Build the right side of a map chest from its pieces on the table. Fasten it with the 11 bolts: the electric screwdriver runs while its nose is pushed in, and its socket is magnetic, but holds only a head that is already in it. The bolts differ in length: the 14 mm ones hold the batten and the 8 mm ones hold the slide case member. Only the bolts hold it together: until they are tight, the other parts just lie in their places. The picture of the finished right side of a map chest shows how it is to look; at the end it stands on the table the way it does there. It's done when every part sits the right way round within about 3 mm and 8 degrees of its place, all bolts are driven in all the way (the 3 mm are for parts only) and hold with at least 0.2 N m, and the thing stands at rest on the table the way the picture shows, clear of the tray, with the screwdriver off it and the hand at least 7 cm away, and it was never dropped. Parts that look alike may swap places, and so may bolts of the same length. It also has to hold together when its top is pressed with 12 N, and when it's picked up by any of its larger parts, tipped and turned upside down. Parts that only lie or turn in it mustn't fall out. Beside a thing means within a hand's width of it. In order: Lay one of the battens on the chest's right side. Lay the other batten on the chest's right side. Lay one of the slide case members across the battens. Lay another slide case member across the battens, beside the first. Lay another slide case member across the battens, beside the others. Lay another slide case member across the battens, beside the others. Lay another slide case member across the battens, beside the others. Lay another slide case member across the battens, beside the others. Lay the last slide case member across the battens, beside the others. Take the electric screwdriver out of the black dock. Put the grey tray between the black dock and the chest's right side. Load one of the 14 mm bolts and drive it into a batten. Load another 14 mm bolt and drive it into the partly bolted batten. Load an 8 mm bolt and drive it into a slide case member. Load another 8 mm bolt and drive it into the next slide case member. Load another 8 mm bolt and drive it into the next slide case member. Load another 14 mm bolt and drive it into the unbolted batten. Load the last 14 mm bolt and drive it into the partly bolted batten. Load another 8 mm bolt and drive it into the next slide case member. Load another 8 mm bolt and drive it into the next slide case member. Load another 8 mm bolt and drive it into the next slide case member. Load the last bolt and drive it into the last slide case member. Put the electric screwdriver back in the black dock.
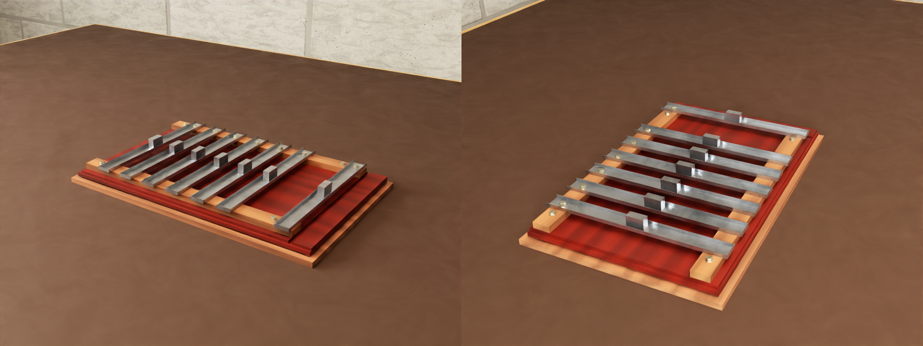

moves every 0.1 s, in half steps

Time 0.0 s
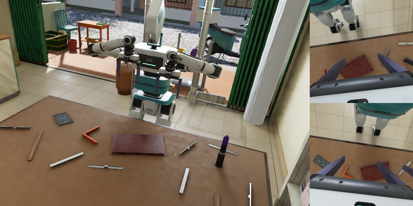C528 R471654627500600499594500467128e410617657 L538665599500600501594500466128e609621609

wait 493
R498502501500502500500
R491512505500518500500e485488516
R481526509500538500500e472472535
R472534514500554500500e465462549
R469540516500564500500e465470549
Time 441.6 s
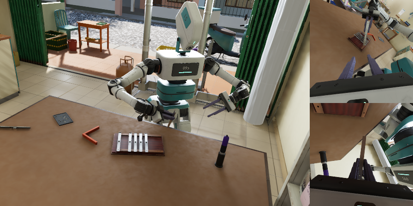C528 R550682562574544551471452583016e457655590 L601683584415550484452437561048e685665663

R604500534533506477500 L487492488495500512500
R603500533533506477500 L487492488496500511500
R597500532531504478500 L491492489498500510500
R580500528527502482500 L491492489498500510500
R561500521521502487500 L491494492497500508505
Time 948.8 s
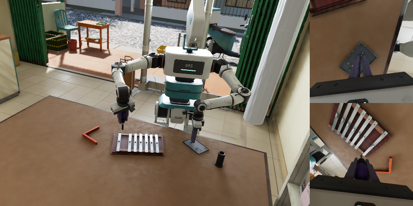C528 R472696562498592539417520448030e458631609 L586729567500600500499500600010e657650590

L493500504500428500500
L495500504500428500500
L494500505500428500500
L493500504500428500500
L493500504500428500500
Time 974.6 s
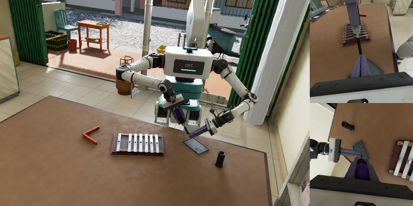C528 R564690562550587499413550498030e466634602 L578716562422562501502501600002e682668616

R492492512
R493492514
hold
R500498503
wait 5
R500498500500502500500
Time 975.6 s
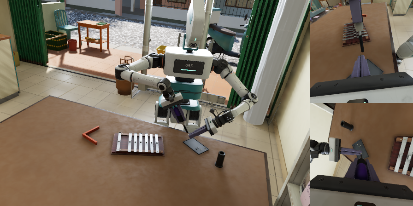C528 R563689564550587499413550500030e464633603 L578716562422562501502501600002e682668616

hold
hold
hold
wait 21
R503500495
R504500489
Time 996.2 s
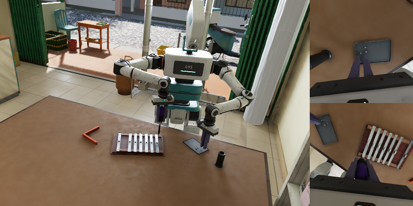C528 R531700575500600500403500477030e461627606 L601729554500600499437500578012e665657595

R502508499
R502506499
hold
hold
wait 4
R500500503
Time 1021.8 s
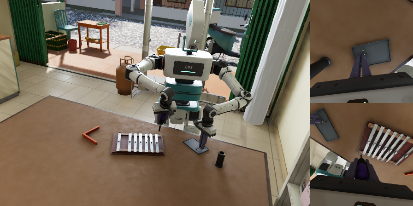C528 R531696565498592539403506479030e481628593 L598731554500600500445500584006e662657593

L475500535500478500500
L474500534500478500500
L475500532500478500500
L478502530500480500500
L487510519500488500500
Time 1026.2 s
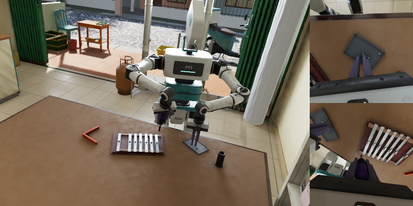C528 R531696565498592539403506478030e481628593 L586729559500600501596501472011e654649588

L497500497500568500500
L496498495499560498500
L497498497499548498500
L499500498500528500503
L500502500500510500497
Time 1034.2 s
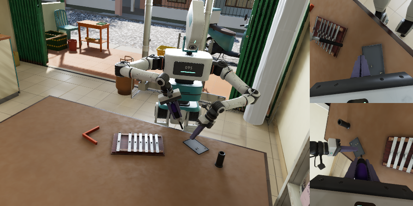C528 R557683564545589502411545500030e463629604 L581719561453588501568536564002e677655600

R530512498495506488500 L490492501534444521500
R520518499 L491496502537444521500
R511516498499500498500 L491494502538448523500
R507514499 L493492504537452521500
R506512500 L494494502534458518500
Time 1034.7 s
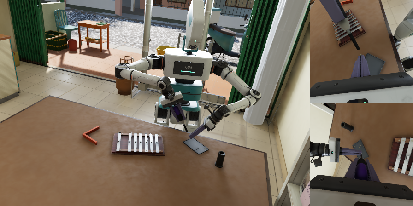C528 R562687564550587499413550501030e464631603 L579717562435576501520515597002e682659607

R506510500 L496494501530466513500
R503506500 L496496501521478509500
hold
L500500500501498502500
R500498500
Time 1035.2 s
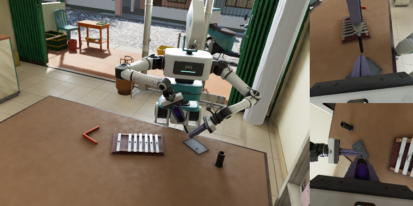C528 R563689564550587499413550501030e464632603 L578716562430571501502500600002e683660609

hold
hold
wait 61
R502500499
R502500493
R503502492
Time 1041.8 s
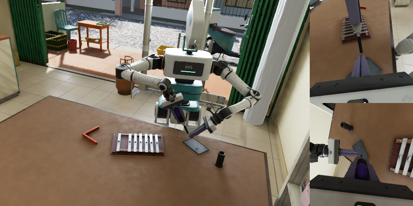C528 R563689562550587499413550501030e465632602 L578716562430571501502500600002e683660609

R503504492
R503506495 L500498500
R503504497
R503504497494490500500
R503504497484472500500
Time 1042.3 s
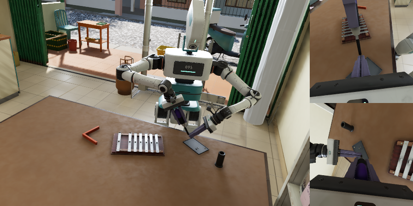C528 R564691561550587499413550494030e466633602 L578716562430571501502500600002e683660609

R503502500476458500500
R501502502473454500500
R498502504473454500500
R500500506472452501500
R502498506472452501500
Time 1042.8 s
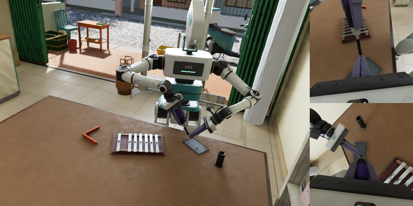C528 R564691562550587499427541446030e466635602 L578716562430571501502500600001e683660609

R505498503474452501500
R506498500474452501500
R504498499473454500500
R502500496473454500500
R500500497473452500500
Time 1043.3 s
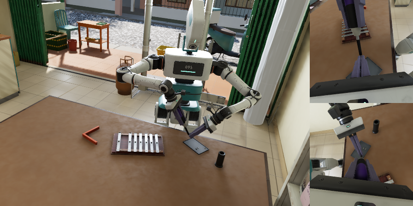C528 R565691562549587500460523411030e467636601 L578716562430571501502500600002e683660609

R499502498477462498500
R498502501486482499500
R498500501503510500500
R500500500524542500500
R502500499537564500500e503488497
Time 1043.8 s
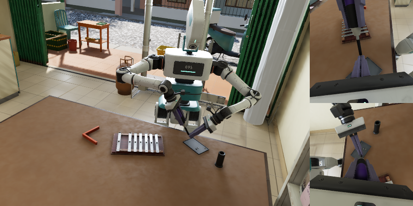C528 R564691562550586499453527416030e467637602 L578716562430571501502500600001e683660609

R502500499541572501500
R502500499540572500500
R500502500540570500500
R500500500541572499500
R500500500541572499500
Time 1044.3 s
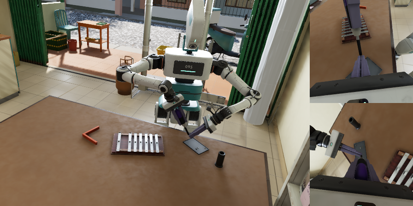C528 R565691562550587499415549479030e467635601 L578716562430571501502500600002e683660609

R503500500530552498500
R503498500508514501500
R501498502494492500500
R498496501494492500500
R497494500499496498500
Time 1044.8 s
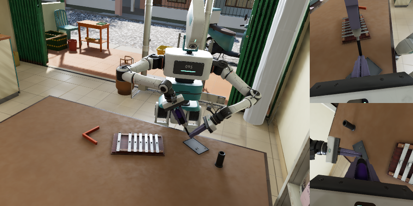C528 R564691562550587499413549491030e466635602 L578716562430571501502500600001e683660609

hold
hold
hold
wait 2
R501498502
R504504502
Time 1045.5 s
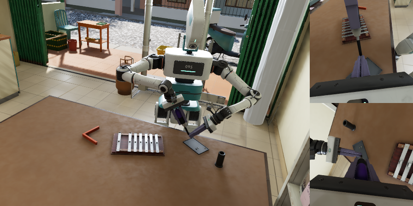C528 R565691562550587499414549491030e467635601 L578716562429571501502500600001e683660609

R504504502
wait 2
R501500502
hold
L498498501500500500514
L497500500500500500511
hold
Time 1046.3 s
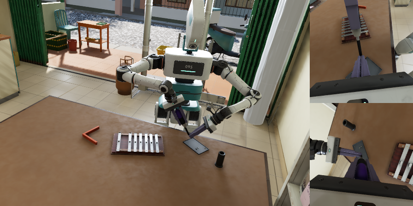C528 R565692562549587499413549491030e467635601 L578716562430572501502500600002e683660609

hold
hold
L501500502
hold
hold
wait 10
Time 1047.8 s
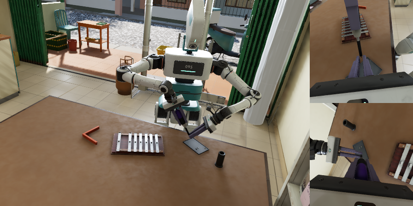C528 R565692562550587499414550491030e467635601 L578716562430571501502500600012e683660609

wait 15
R496494501 L503496500
R489484499 L507490499
R479474497498496501500 L511492498510490496500
R469468495494490502500 L511500498526470491500
R458476489487478506500e487480509 L510506496537456484500
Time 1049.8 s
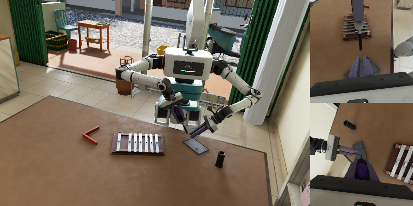C528 R561687561549587499414548487030e465633603 L580715561432574501491491599012e684658608

R450492479481464511500 L509512498540452482500
R445502473479458516500 L507512496541450483500
R445504473479456516500 L507512496540448482500
R445504473481454514500 L506514495537446481500
R444504472481452514500 L506514495534444481500
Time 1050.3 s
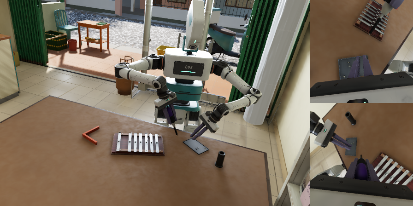C528 R546687555538593500422532446030e463631604 L582719560446584501444463574012e680655603

R444504472481452514500 L507512496532442482500
R445504473483452514500 L509512495531442481500e480484480
R446504475485452513500 L507512496530442482500
R446506475486450515500 L506512495527440482500
R445506473486450515500 L506512498524440482500
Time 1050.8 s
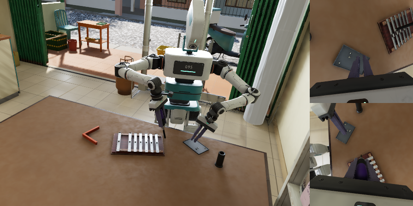C528 R531689548525597500453512413030e464630604 L584722559461592500410462520012e674652598

R445504473489450515500 L507512496524438482500
R444504475489450515500 L509512495521438482500
R444504475491450514500 L509512495518438481500
R442504473492450515500 L509512495515436481500
R444502472495450515500 L507512496514436483500
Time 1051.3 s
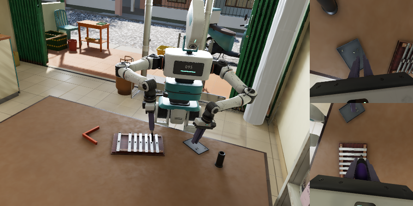C528 R515691541512599500498500400030e465629603 L587725558478598500411480459012e667652594

R444504472495450515500 L507512496511436482500
R445506473496450514500 L507510496511434482500
R455514481498458513500 L506508498508436482500e470494487
R471524488499472508500 L507510496504438483500
R488530495498486504500 L507510496503446485500
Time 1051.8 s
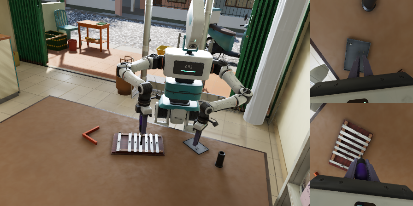C528 R502695535500600500537500407030e467629601 L589728557494600500449497414012e659651591

R496524498 L506508498502456487500
R498514501500500500500 L502504499501470492500
R500504500
L500500500500498500500
hold
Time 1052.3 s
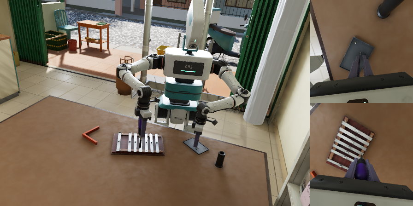C528 R502699535500600500539500408030e467631601 L589729557501600500470500405012e656652590

hold
hold
hold
hold
hold
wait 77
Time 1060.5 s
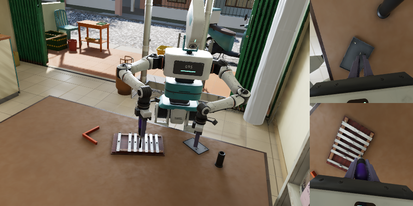C528 R502699535500600500539500408030e467631601 L589729557501600500470500405012e656652590

hold
hold
hold
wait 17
R501500502
R505504503
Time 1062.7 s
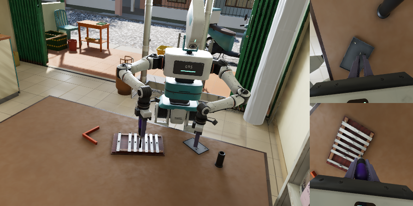C528 R502699535500600500539500408030e467631601 L589729557501600500470500405012e656652590

R508510506
R508514503
R504514502
R503510500
R501508502
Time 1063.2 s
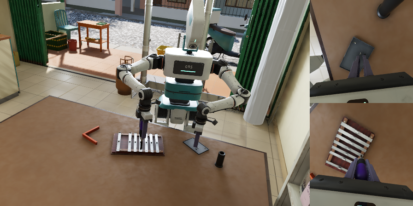C528 R503702535500600500539500408030e467632601 L589729557501600500470500405012e656652590

hold
hold
hold
hold
hold
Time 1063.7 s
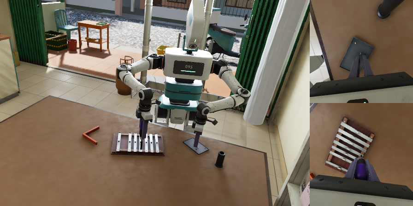C528 R503702535500600500539500408030e467632601 L589729557501600500470500405012e656652590

hold
R500498500
R498496501
R498494501
hold
R500500500
R500506500
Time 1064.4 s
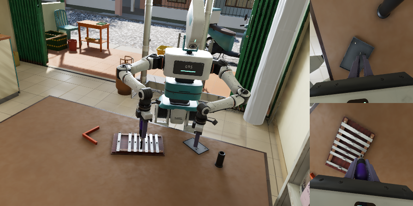C528 R503702536500600500539500408030e467632601 L589729557501600500470500405012e656652590

hold
R500500500
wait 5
R502498499
R502500499
R500504500
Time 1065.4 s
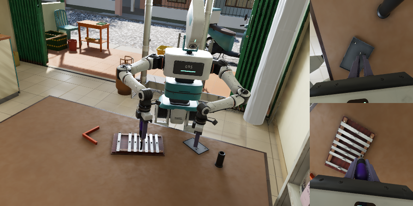C528 R503703535500600500539500408030e467633601 L589729557501600500470500405012e656652590

R496504493509500498500
R491504481519500494500
R504504483515498505500 L500502500
R520504496503498524500
R523504512487498527500
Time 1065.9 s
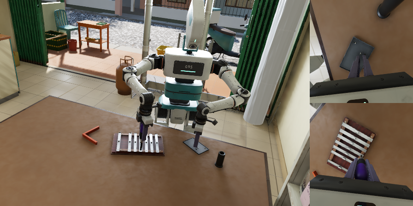C528 R504703533494599509539511409030e478632594 L589729557501600500470500405012e656652590

R511506525473498515500
R494504529469500495500e414494553
R477504525475500474500
R469502511492498467500
R469502492512498468500
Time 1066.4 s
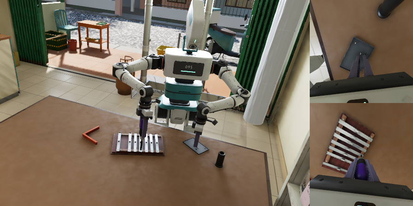C528 R502704538502599487540487409030e459632608 L589729557501600500470500405012e656652590

R479502479527500479500
R495502473533500498500
R510502475529498515500
R528502486516498531500
R533502501502498536500
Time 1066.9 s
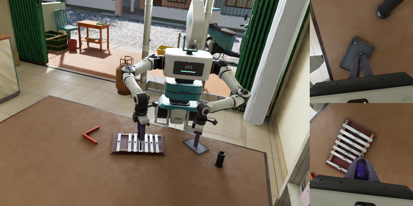C528 R503703532501599511539510409030e477632595 L589730557501600500470500405012e656652590

R526504517484498527500
R512504526472498514500
R495502525475498493500
R482500516486500478500
R482500500504502480500
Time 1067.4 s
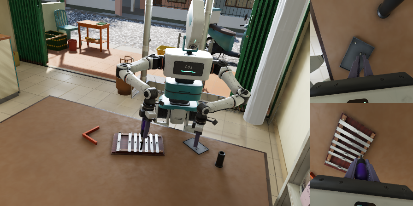C528 R505703537492599492540496408030e464631603 L589729557500600500470500405012e656652590

R491500489518500490500
R498502491
hold
R500502503500500500500
hold
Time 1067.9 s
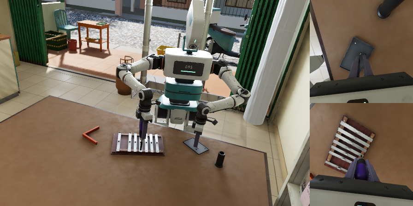C528 R503703536500600498539499408030e467631601 L589729557501600500470500405012e656652590

R500502500
hold
R501504502
R500506503
R500510503
